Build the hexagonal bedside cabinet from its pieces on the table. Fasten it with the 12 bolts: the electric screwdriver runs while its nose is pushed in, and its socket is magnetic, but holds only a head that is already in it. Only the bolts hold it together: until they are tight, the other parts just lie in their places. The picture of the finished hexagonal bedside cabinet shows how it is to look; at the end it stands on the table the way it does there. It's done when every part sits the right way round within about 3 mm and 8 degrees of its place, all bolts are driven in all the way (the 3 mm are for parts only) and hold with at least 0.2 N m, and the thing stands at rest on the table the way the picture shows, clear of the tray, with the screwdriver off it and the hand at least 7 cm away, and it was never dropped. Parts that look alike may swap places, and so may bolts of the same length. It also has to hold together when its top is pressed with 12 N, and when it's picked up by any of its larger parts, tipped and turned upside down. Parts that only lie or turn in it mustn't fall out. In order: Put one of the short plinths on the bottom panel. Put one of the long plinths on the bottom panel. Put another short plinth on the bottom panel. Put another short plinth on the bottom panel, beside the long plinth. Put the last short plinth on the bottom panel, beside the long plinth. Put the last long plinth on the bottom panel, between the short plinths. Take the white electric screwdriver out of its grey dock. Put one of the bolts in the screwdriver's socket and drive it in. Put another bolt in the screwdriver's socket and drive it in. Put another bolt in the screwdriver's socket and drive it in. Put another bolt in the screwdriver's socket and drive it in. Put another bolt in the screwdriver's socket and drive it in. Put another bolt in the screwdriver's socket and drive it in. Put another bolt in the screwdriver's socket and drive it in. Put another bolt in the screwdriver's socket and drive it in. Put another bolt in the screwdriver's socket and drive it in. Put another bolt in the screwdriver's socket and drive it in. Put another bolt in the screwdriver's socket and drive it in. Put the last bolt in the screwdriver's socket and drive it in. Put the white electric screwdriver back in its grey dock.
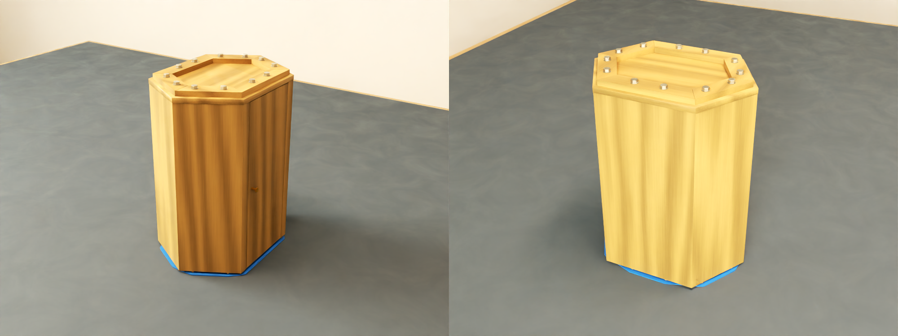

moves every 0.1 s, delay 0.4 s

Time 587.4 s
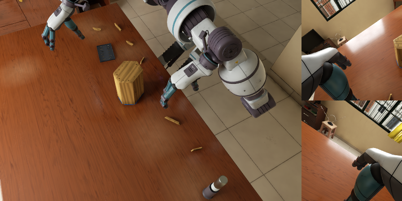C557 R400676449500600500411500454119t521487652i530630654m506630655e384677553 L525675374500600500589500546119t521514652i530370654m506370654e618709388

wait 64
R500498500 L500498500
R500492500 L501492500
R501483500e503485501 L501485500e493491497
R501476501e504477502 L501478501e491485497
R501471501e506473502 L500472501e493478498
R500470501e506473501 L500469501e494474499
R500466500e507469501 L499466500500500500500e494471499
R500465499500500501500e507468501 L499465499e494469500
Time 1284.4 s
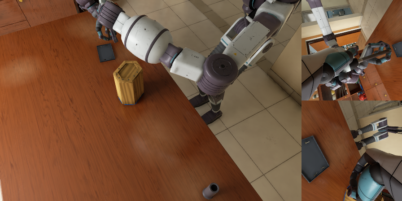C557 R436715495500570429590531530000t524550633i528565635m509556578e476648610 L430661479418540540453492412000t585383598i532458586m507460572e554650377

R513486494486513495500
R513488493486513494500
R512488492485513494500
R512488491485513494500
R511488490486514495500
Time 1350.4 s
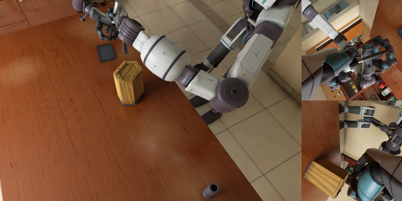C557 R444694471519531407595519526000t524551633i528566635m509555579e476667602 L441658476410506543456487411000t585383597i532458586m507460572e569671370

R500500500
hold
R500501501
hold
R500500501
hold
R500499500
R500499499
R500500498
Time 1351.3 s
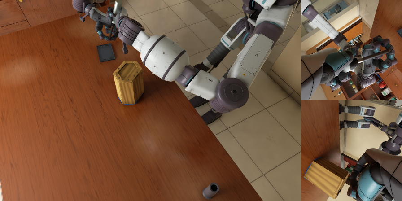C557 R444694472519531407595519526000t524551633i528566635m509555579e476668602 L441657476410506543456487411000t585383597i532458586m507460572e569671370

R501500499
R501500501
R501499502501499500500
R500498502501498500500
R498498500501497500500
R498499498502496499500
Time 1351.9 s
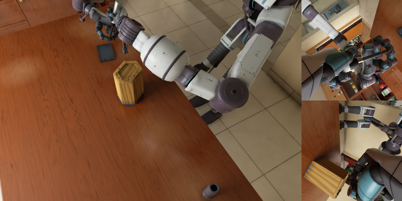C557 R444694471519531407595519526000t524551633i528566635m509555579e475668602 L441657476410506543456487411000t585383597i532458586m507460572e569671370

R499500497502496499500
R502501498502496499500t500503498i500498499m500500501
R502501500501497500500m500500502
R502500501m500500503
R501499502499502501500
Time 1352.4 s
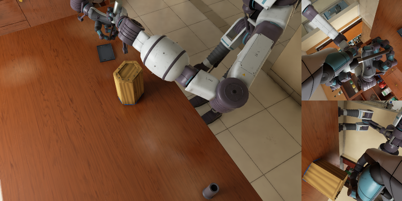C557 R444693471524533409593518531000t524551633i528566635m509555579e474667599 L441657476410506543456487411000t585383597i532458586m507460572e569671370

R500499502498505501500t501504498
R499499501497508501500i501497499m500500499
R500500500497509500500m500500498
R501500500497508500500m500500498
R502500500497507501500i500497498m500500498
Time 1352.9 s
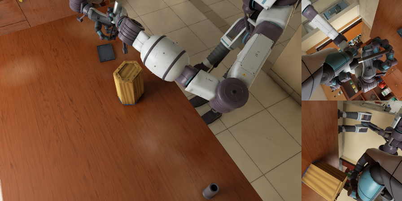C557 R445693471525533409593518532000t524551633i528566635m509555582e474667598 L441657476410506543456487411000t585383597i532458586m507460572e569671370

R502500500498505501500e505498512
R501500501499504500500
hold
hold
hold
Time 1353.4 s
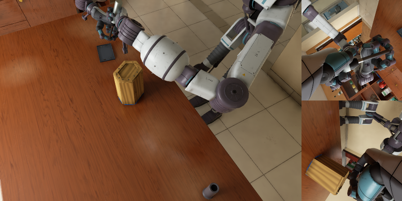C557 R444693471512529405596520518000t524551633i528566635m509555579e477668605 L441657476410506543456487411000t585383597i532458586m507460572e569671370

R500501500
R500501500
R499501500
R499501500
hold
hold
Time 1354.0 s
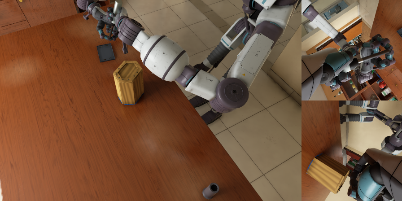C557 R444693471510528405597520516000t524551633i528566634m509555579e478667608 L441657476410506543456487411000t585383597i532458586m507460572e569671370

hold
hold
hold
hold
hold
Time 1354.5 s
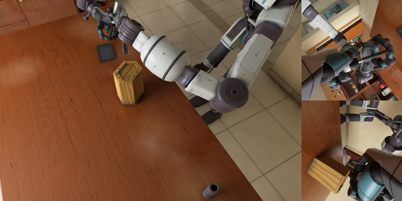C557 R444694471510528405597520516000t524551633i528566634m509555579e478668607 L441658476410506543456487411000t585383597i532458586m507460572e569671370

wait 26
Rt500502499i500499500
Rt500499500i500501500
hold
Rt500499500
Rt500498500i500501500
Rt500498500i500502500
Rt500494500i499506500m500500501
Ri499507500m500499507
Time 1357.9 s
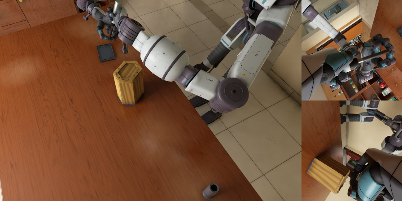C557 R444694471510528405597520516000t524550633i528567635m509555579e478668607 L441657476410506543456487411000t585383597i532458586m507460572e569671370

Ri499504500m500498509
Rm500499509
Rt501499500m499500507
hold
R500500501 L500499500
R501499503m500501501 L500498500
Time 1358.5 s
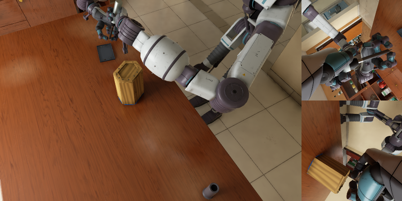C557 R444694471510528405597520516000t523544633i527574635m509554585e478668607 L441657476410506543456487411000t585383597i532458586m507460572e569671370

R500498506 L501495500
R500496510501499501500 L503492499
R500492512503497501500m500500501 L504491494499499498500
R501486511506495501500i500500501 L504492488499498496500
R503480505509493501500 L505494479499497494500
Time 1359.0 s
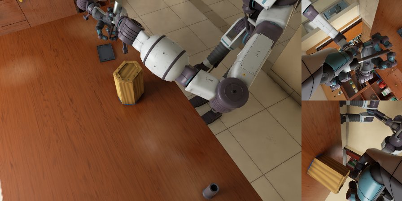C557 R444694472510528405597520516000t524543633i527574635m508554592e478668608 L441657476410506543456487411000t585383597i532458586m507460572e569671370

R505476497512490501500 L506499470498497491500
R507473488514488501500i500499500 L506505462497495489500
R509473481516487502500 L506509457497494488500
R509473476517487502500 L505514458497494487500
R509474474517487502500e482471445 L504516461497494487500
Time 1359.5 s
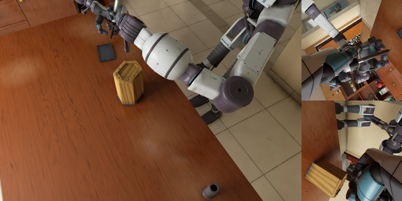C557 R445689477515535408595520523001t524543633i527574636m508554593e477663608 L442654471409510541458488410000t585383597i532458586m507460572e572666367

R509475473516487502500 L503518470498495489500
R509476472516487502500 L502519478498496491500
R509479473515487502500 L502518487498497493500
R509484476514489502500e496473448 L501514492498498495500
R508489481511492502500e499474461 L500510496499499497500
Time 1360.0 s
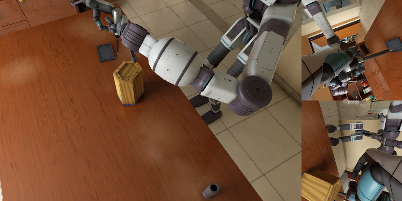C557 R449676469532558425587513548000t524543633i527573636m508554593e468651586 L445660450410530531465492407000t585383597i532458586m507460572e581657360

R506492486507495501500e500477473 L499506500
R503496493504497500500 Le500499499
hold
L500498500
hold
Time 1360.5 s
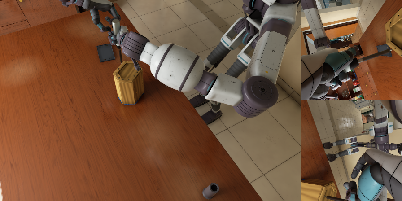C557 R454667458543575449575502566000t524543633i527573636m508554593e465638560 L446669443412539527468493405000t585383597i532458586m507460572e584656358

hold
hold
hold
hold
hold
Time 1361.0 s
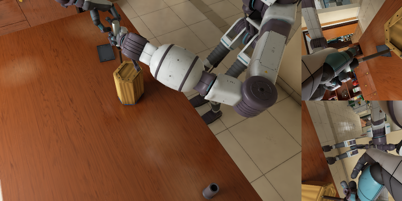C557 R455666456544576453574500568000t524543633i527573636m508554593e465635556 L446670443412539526468493405000t585383597i532458586m507460572e584656358

hold
hold
hold
hold
hold
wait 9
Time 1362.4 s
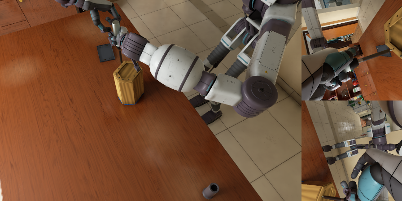C557 R455666456544576453574500568000t524543633i527573636m508554593e465635556 L446670443412539526468493405000t585383597i532458586m507460572e584656358

hold
hold
hold
hold
hold
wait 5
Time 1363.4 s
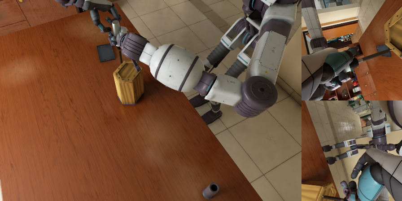C557 R455666456544576453574500568000t524543633i527573636m508554593e465635556 L446670443412539526468493405000t585383597i532458586m507460572e584656358

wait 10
Rt500501500i500499500
R500503502500498501500t500502499i500498499m500500499e500494500 L500501500
R498508504501496503500t500501500i500499500m501500500e501489501 L500502500
R496515508501494505500m500500501e501485501 L501502500e501498500
R495521512502491506500m500500501e502484501 L501501500
R493528518503487508500e502483501
R492537522504485510500e501487502
R491538523504484511500e502482502 L500501500e500499500
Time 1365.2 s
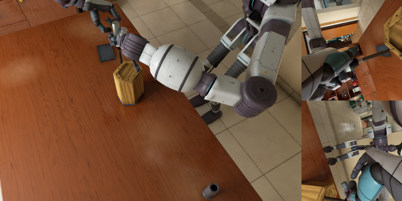C557 R454668457544577454572501570000t525544633i527572635m509554592e465633556 L445671443412539526468493405000t585383597i532458586m507460572e584657358

R491536522503484512500e504472500 L499498500
R492536522503483512500e506468498 L500497500e501494501
R493542525504483512500
R491543525505483512500e500498504
R487535522504484512500 Le501496499
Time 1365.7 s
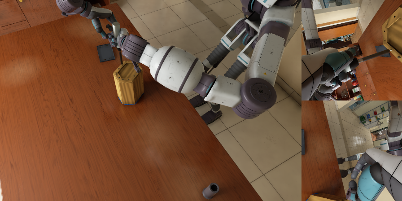C557 R451685467541585467554506584000t525544633i527572636m509554593e466626557 L446672443412540526468493405000t585383597i532458586m507460572e584658358

R490539522503484512500e500501505
R494546523504484512500 L502506500e499505499
R492536520503483513500
R493538521503483512500 L501496499
R494543522504484511500e497519511
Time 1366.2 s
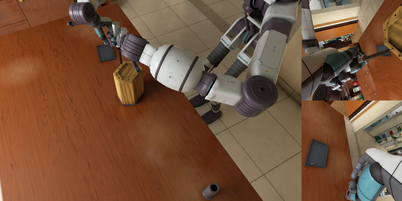C557 R445703479531593483525510596000t524544633i527572636m509554593e467618558 L445670443412539526469493405000t585383597i532458586m507460572e584655358

R493541521504484511500 L499500502e500499500
R494539518503485511500e498515507 L498501501
R494533514502487510500 L498499500
R498533513502490508500 L501503499
R497523509501492506500 L501499499
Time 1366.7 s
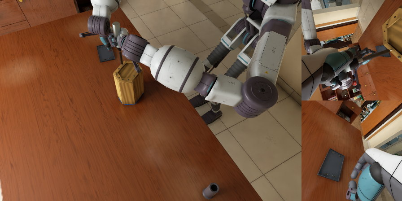C557 R440725491515599495494506600000t524544633i527572636m509554593e467622562 L446671443412539526468493405000t585383597i532458586m507460572e584657358

R499516506501495504500 L502501499
R500510503 L502501500
R500505501 L501501501
L499500502
L499500501
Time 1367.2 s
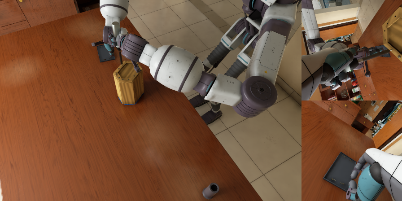C557 R437742499501600501472499596000t524544633i527572636m509554593e466628564 L445672443412540526468493405000t585383597i532458586m507460572e584657358

L499501500
hold
L500502499
hold
hold
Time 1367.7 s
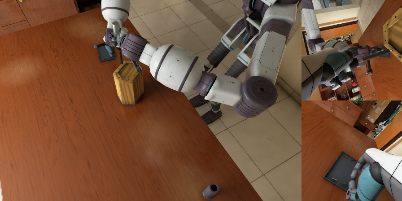C557 R437745500500600502470498595000t524544633i527572636m509554593e466630564 L446672443412540526468493405000t585383597i532458586m507460572e584656358

L500501500
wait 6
L499499500
L499498500
L499497500
L500495500
hold
L501497500
hold
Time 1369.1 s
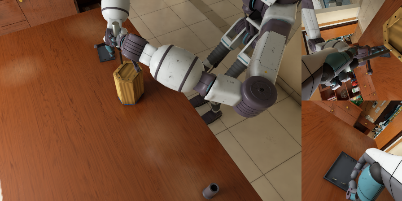C557 R437745500500600502470498596000t524544633i527572636m509554593e466630564 L446672443412540526468493405000t585383597i532458586m507460572e584656358

hold
hold
hold
hold
hold
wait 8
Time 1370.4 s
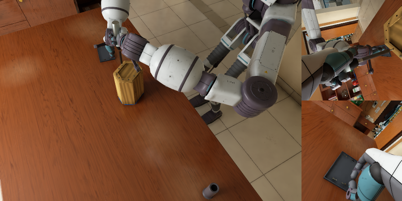C557 R437745500500600502470498596000t524544633i527572636m509554593e466630564 L446671443412539526468493405000t585383597i532458586m507460572e584656358

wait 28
L500500501
L500501501
L501502501
hold
L500501500
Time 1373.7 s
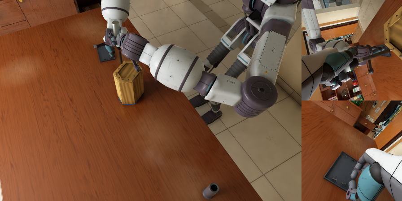C557 R437745500500600502470498596000t524544633i527572636m509554593e466630564 L446671443412539526468493405000t585383597i532458586m507460572e584656358

L500500500
L501500500
hold
L501500500
L500500500
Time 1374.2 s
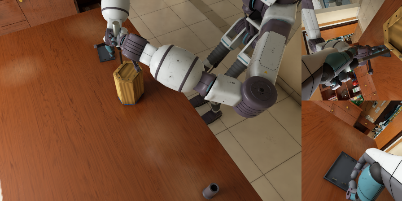C557 R437745500500600502470498596000t524544633i527572636m509554593e466630564 L446671443412539526469493405000t585383597i532458586m507460572e584657358

hold
L500500501
hold
L501500500
L500499499
L499499500
L500499501
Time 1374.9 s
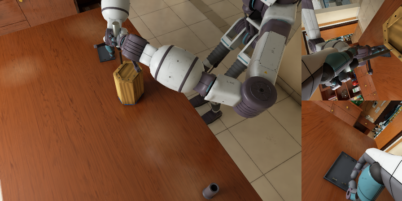C557 R437745500500600502470498596000t524544633i527572636m509554593e466630564 L446672444412539526468493405000t585383597i532458586m507460572e584657358

L501500501
hold
L501499499
hold
L500499499
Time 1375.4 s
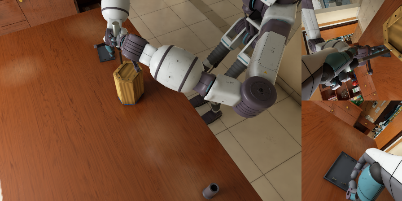C557 R437745500500600502470498596000t524544633i527572636m509554593e466630564 L445672444412540526468493405000t585383597i532458586m507460572e584657358

L499500500
L499500501
hold
L501499501
L502499500
